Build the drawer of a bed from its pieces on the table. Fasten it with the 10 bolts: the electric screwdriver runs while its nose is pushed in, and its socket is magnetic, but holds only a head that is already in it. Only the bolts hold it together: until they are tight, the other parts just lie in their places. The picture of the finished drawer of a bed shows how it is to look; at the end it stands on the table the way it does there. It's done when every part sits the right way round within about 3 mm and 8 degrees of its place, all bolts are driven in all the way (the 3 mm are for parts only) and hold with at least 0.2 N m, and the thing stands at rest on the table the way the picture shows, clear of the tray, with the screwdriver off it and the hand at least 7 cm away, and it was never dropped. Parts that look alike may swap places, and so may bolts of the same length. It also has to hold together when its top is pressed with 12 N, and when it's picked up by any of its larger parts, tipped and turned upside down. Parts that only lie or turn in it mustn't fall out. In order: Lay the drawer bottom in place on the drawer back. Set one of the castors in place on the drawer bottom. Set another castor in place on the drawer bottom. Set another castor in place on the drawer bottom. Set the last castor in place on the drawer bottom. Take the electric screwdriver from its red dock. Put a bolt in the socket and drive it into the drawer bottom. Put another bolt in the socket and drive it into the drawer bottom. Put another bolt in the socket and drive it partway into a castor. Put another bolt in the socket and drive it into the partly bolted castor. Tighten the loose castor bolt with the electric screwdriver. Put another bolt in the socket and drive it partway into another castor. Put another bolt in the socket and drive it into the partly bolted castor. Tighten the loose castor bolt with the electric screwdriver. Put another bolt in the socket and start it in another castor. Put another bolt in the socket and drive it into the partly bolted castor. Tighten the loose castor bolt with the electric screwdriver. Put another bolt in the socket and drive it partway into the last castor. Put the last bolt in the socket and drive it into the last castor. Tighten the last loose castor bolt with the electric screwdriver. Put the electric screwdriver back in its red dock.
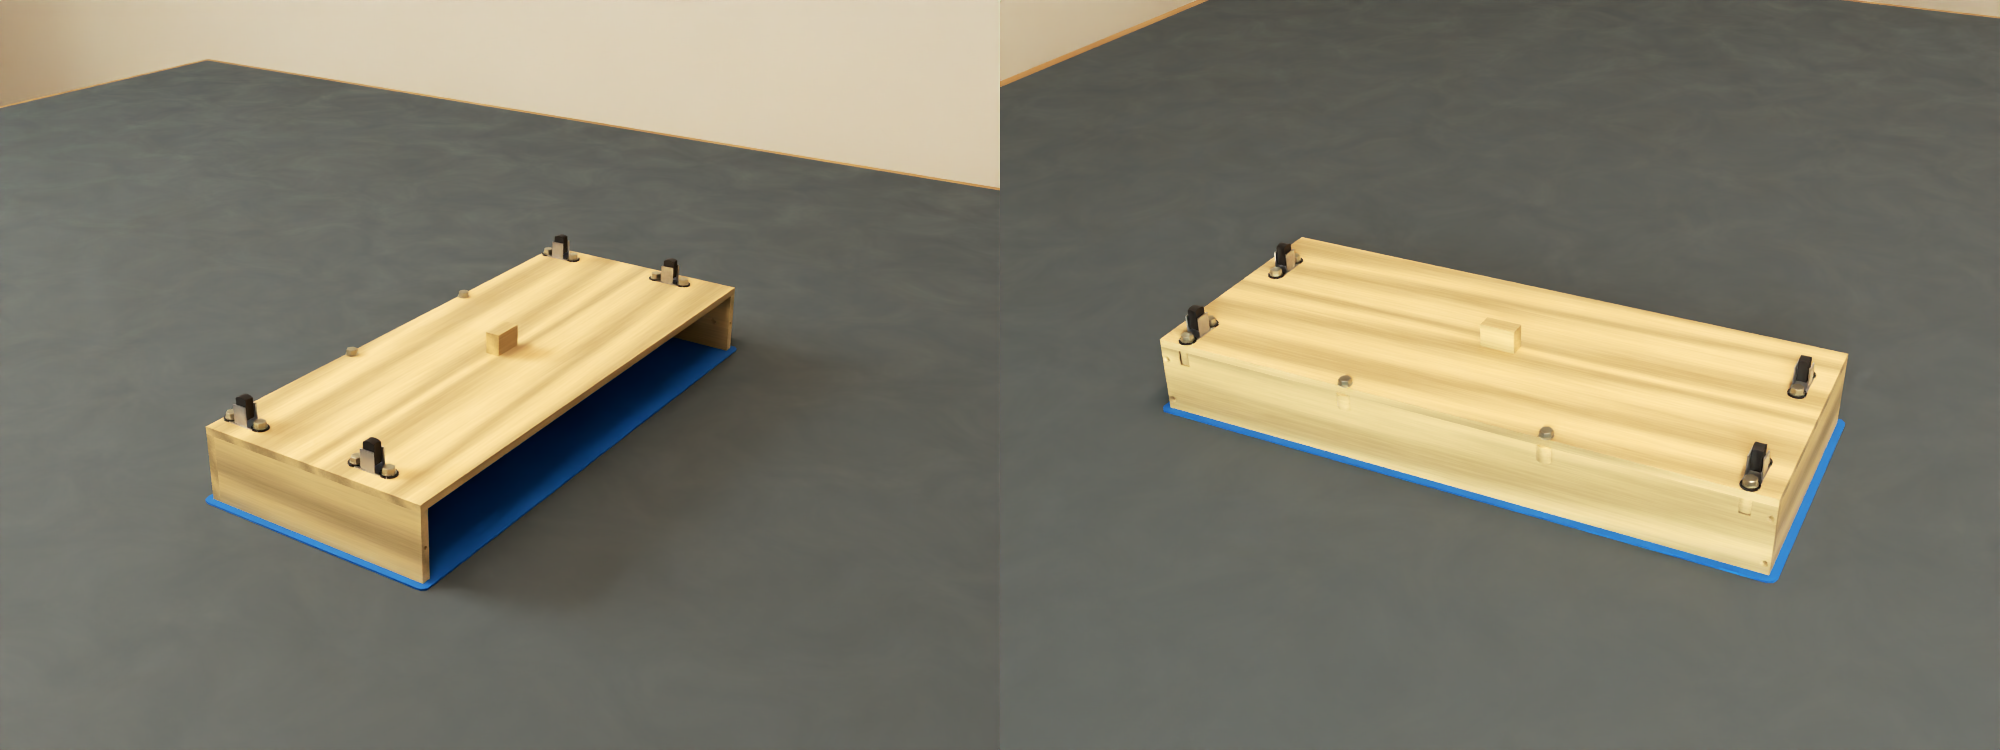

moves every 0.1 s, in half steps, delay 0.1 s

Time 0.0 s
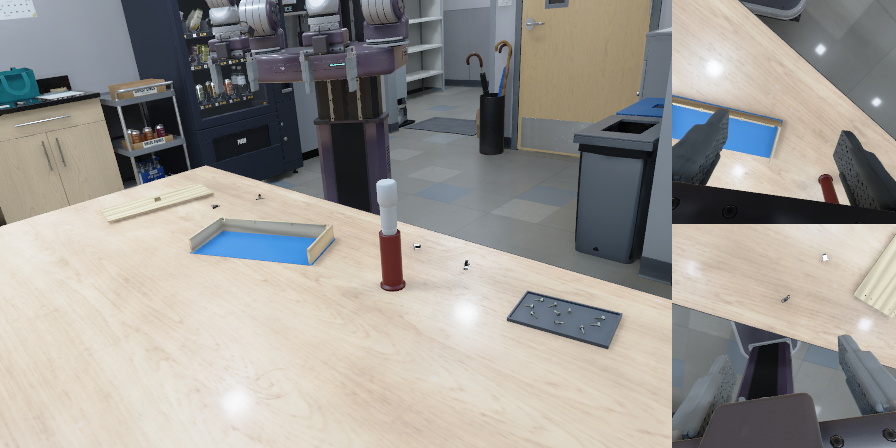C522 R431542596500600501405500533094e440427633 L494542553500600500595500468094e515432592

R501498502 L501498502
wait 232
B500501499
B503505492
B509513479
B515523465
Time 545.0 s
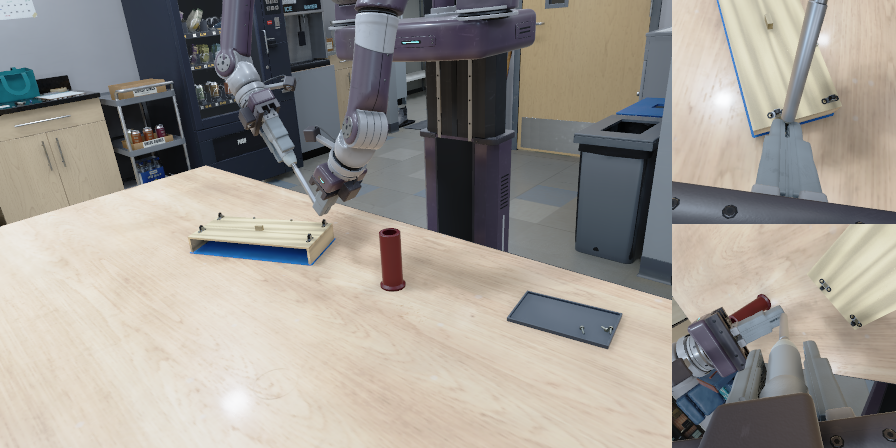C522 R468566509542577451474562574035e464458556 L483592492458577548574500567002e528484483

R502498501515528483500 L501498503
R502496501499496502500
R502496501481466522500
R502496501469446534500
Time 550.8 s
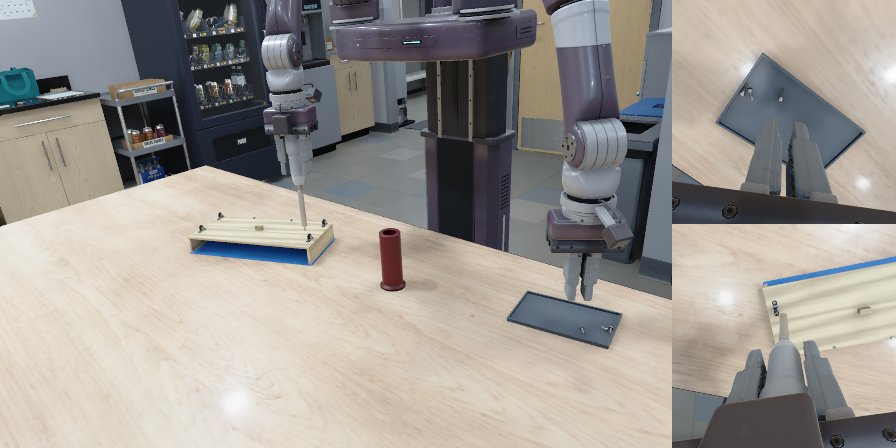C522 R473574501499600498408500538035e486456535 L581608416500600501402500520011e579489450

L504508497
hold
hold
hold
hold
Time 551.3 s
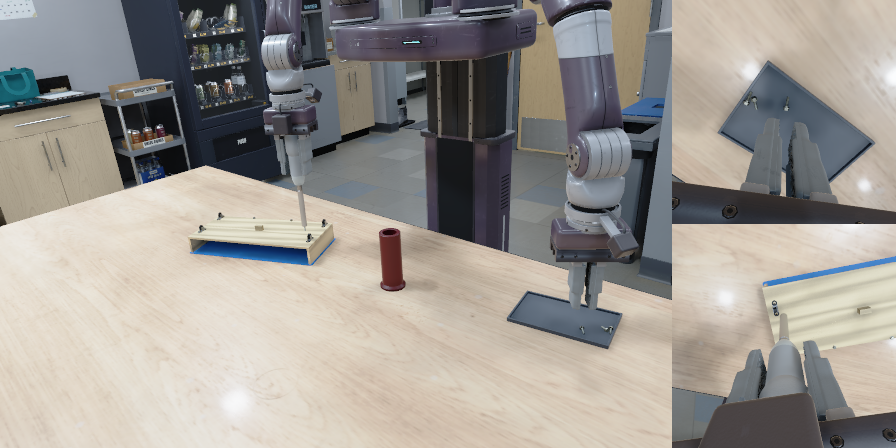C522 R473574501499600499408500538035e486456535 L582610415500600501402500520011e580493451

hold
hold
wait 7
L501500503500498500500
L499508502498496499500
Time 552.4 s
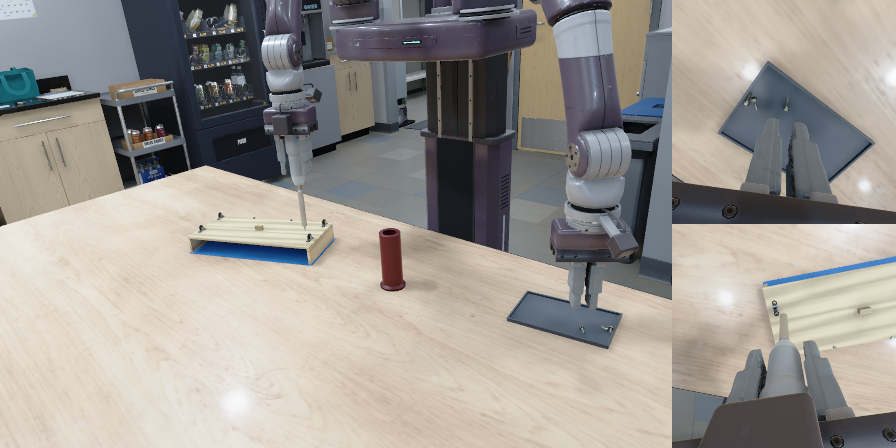C522 R473574501499600499408500538035e486456535 L582611415500600500402500520011e580493451

L499516502497494501500
L499522502499494502500
L499522502500494500500
L498520504500494500500
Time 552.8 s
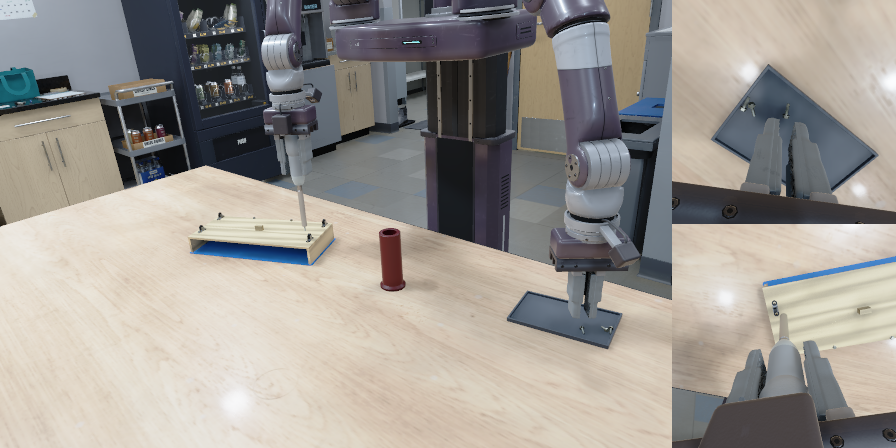C522 R473574501499600498408500538035e486456535 L582615415500600500401500516011e580497451

L498516504
L500514504
L500512504
L499506502498500499500
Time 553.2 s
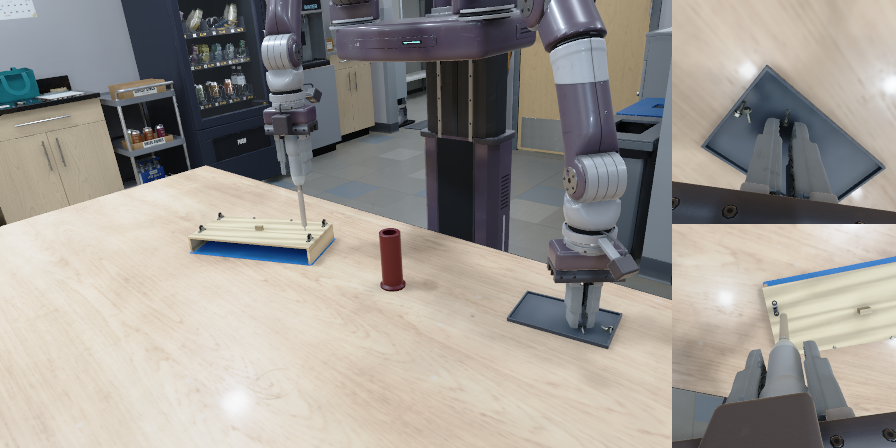C522 R473574501499600499408500538035e486456535 L581619415500600500401500514011e580502452

L499504502
L499500502
hold
hold
hold
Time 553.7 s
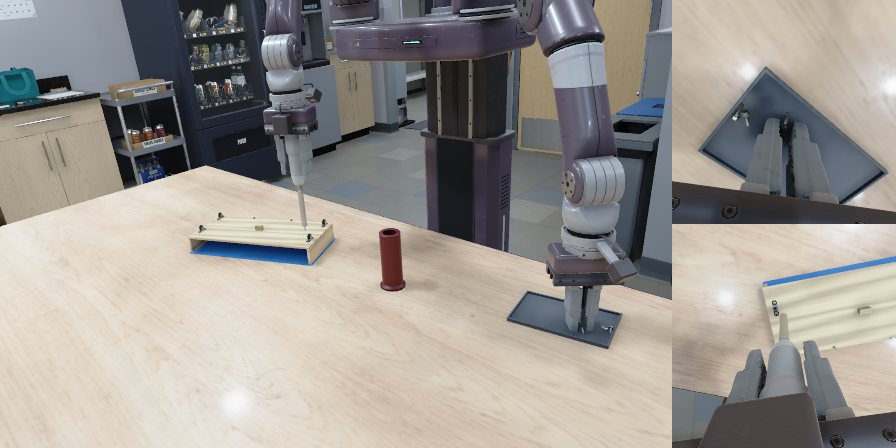C522 R473574501499600499408500538035e486456535 L581620415500600500401500514011e579503452

hold
L501498503500500500497
hold
L501498503500500500497
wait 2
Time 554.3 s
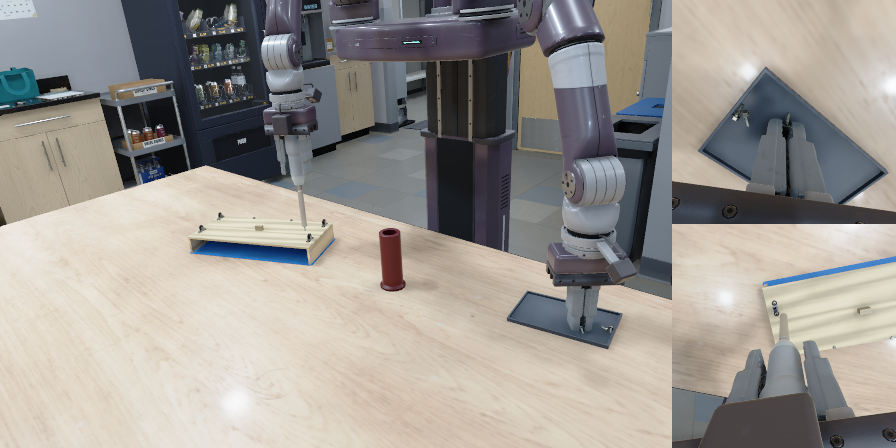C522 R473574501499600499408500538035e486456535 L581620415500600500401500514006e579503453

hold
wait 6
L499498502497500501500
L500494500491500500500
L501490498485500499500
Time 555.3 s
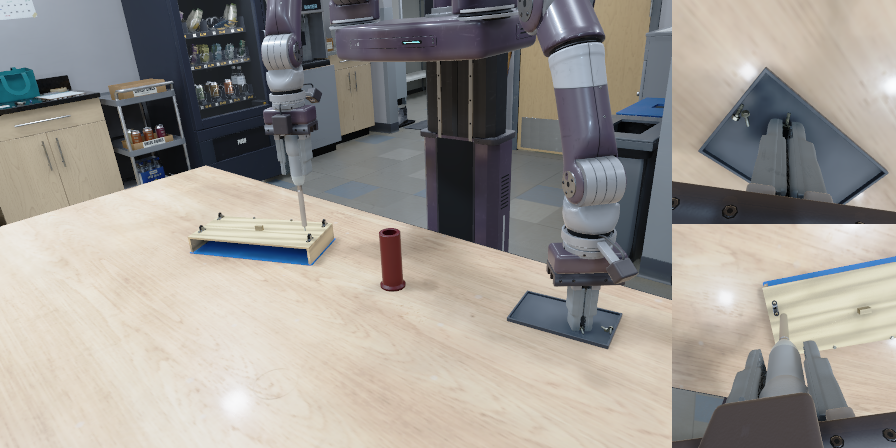C522 R473574501499600499408500538035e486456535 L581620415500600499401500514006e580503452

L501486498481506498500
L504482502481514498500
L507484510494526499500
L510490516508534497500
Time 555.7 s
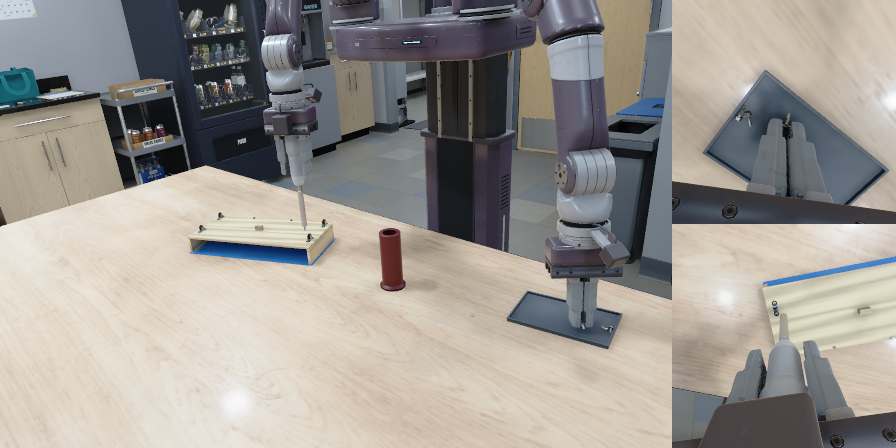C522 R473574501499600499408500538035e486456535 L582618415500599487402503519006e580497452

L510500520517534497500
L507506519519530498500
L505508513513520500500
L503510508507510499500
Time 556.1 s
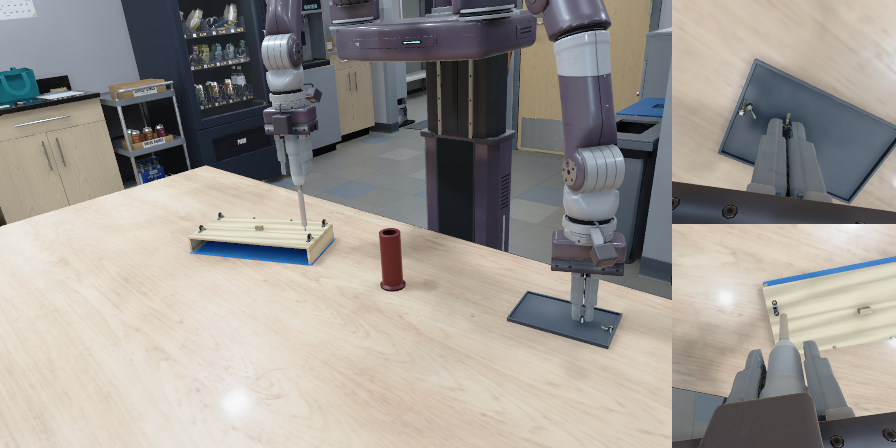C522 R473574501499600499408500538035e486456535 L583618418500600496409501542006e581498452

L503506504
L501504503
hold
hold
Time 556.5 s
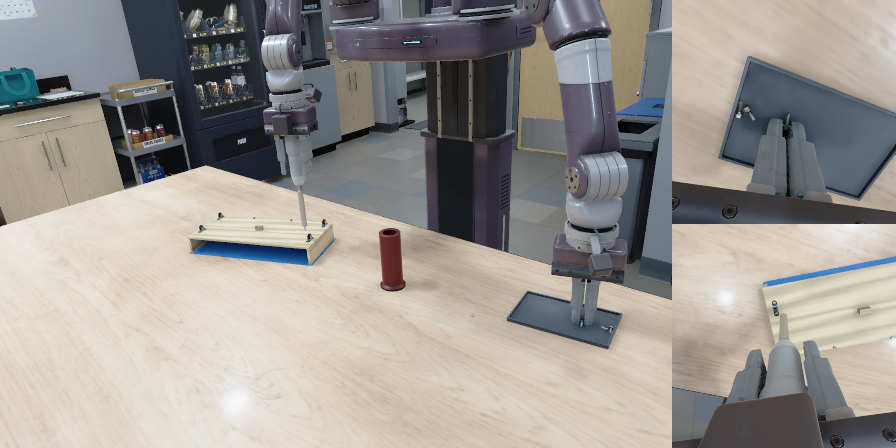C522 R473574501499600499408500538035e486456535 L584620418500600499411500547006e581501452

hold
hold
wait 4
L499498502500502500505
hold
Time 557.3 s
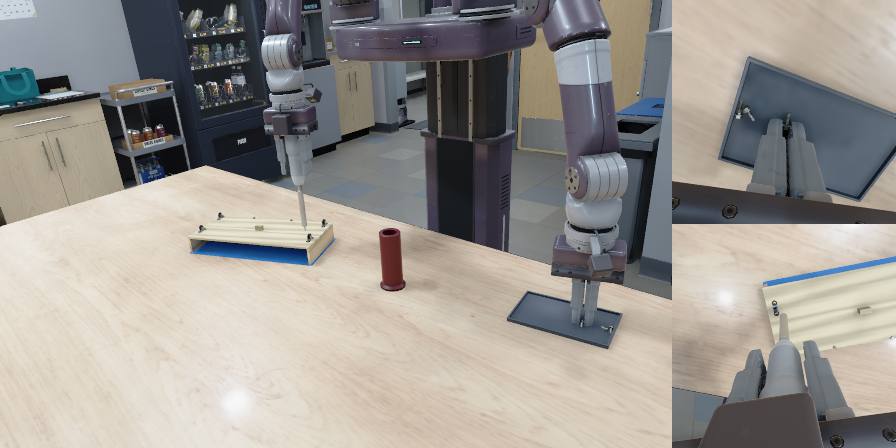C522 R473574501499600499408500538035e486456535 L584620418500600499411500546006e581501452

hold
hold
L501494503
L501488503
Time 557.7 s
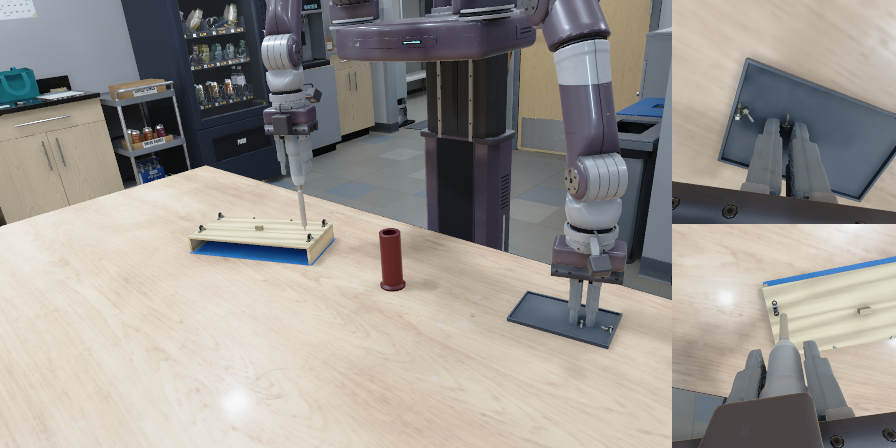C522 R473574501499600499408500538035e486456535 L584620418500600500412500547011e581501452

L500476504500498500503
L498460504
L497446501500502500497
L497434496500506500500
